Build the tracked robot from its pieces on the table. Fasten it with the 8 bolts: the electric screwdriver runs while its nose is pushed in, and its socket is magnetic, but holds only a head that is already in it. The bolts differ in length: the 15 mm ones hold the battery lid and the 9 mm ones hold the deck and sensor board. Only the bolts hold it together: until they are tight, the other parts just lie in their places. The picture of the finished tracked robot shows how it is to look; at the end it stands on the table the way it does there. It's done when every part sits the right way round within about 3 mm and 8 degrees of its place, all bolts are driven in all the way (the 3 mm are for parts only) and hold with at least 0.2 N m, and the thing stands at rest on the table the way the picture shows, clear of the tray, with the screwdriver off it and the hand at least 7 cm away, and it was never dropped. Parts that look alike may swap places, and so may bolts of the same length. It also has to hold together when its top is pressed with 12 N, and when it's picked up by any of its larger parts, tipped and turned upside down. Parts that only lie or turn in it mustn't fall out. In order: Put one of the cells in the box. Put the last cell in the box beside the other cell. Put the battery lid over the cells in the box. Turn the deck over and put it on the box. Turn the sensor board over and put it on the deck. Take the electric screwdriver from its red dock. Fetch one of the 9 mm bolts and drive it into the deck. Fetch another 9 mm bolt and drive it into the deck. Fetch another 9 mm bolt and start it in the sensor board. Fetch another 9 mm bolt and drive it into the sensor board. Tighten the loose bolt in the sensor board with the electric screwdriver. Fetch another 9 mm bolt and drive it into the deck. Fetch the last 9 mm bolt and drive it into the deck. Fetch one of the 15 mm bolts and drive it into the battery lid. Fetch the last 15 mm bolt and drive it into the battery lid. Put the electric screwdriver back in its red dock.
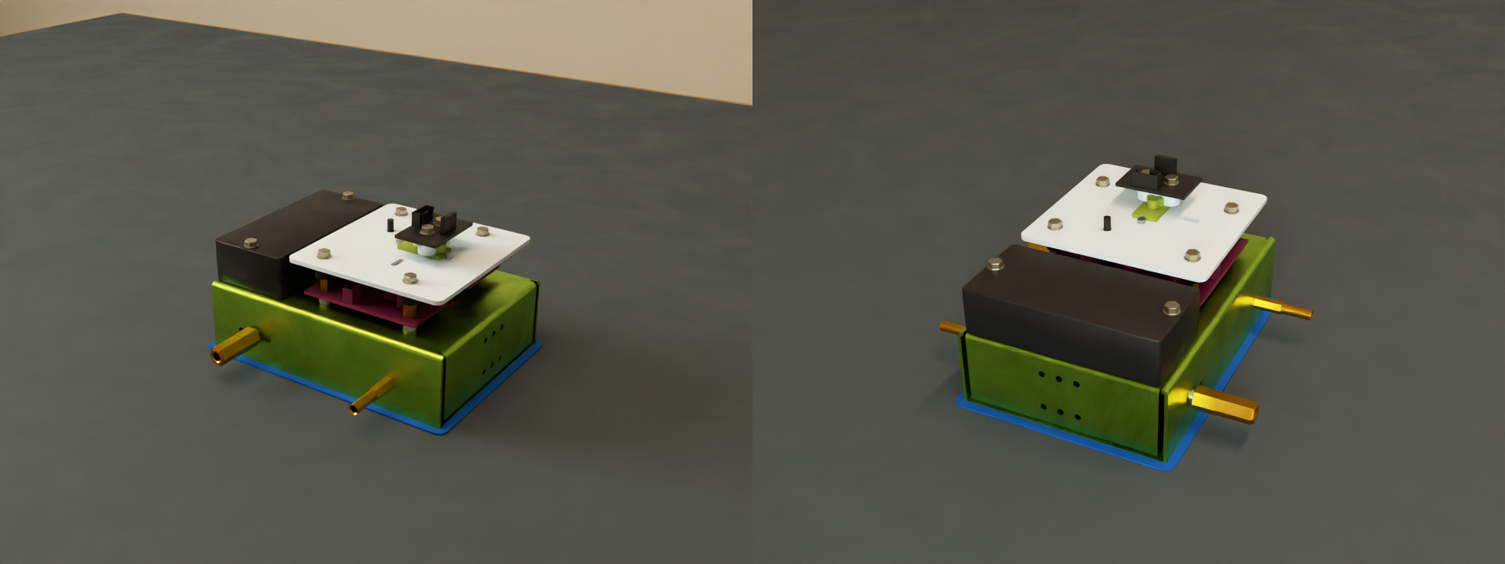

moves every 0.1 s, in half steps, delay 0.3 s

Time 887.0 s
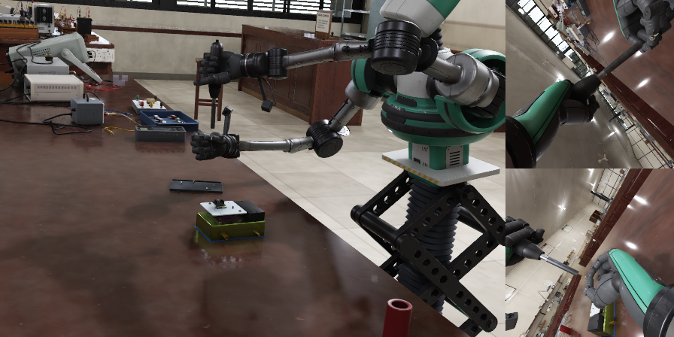C515 R485594653526475407404500473000t518540606i519553608m507544568r490542559l479541554e570607743 L470553650404510473526486404000t535436603i520460566m505461566r490466561l478468558e580522583

hold
Ll500493491
Lr499493493
hold
Lm500494490
hold
hold
hold
Li500493494
Lr499493493
hold
hold
hold
Li501493494
hold
hold
Ll500493492
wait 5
Lm501494490
hold
hold
R501496501500506500500 L501498499501496499500l499493491
R504494502500514500500 L503498494501490499500
R506492503500520500500 L505498493499484499500m500494490
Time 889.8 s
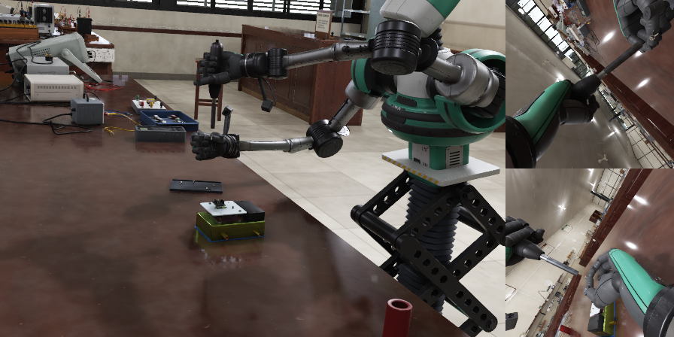C515 R485594653526475407404500473000t518540606i519553608m507544568r490542559l479541554e570607743 L470553650404510473526486404000t535436603i520460566m506461566r491466561l478467559e580522583

R506492503500522500500 L506498492499482499500
R506492503500522500500 L506498495501482499500l500493491
R504494502500520500500 L505498493501484499500
R503494500500514500500 L504498496499490499500m499494491
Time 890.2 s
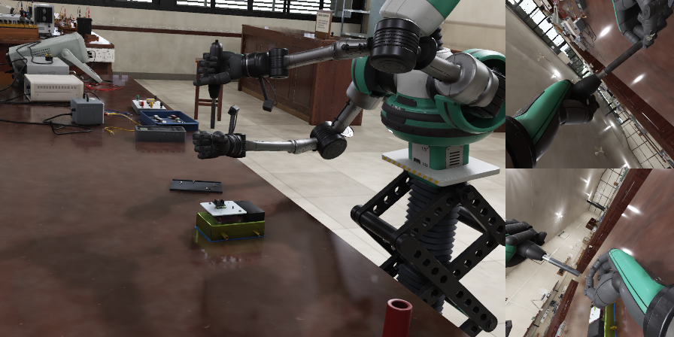C515 R485592654514476404401500485000t518540606i519553608m507544568r490542559l479541554e575608744 L470553648407510464535485407000t535436603i520460566m506461566r491466561l478467559e580521585

hold
L500498500501498499500
hold
Lm500494490
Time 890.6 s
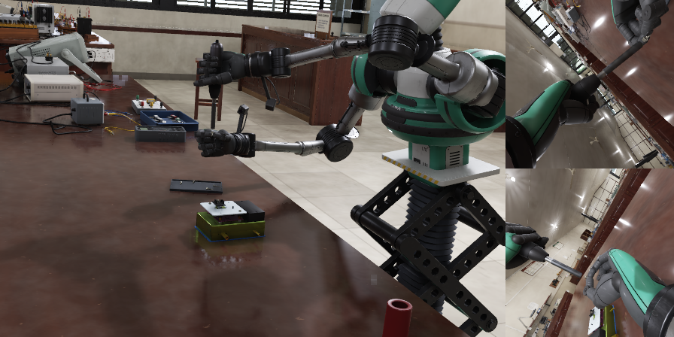C515 R485591654504476403400500496000t518540606i519553608m507544568r490542559l479541554e579610745 L471553647411510456542485410000t535436603i520460566m505461567r491466561l478467559e579520587

Rt501503498i501497498
Rt501504498m500500498 Lr499493494
Ri501496498r499501499l500500499
Rt500504498m500500497r499501498
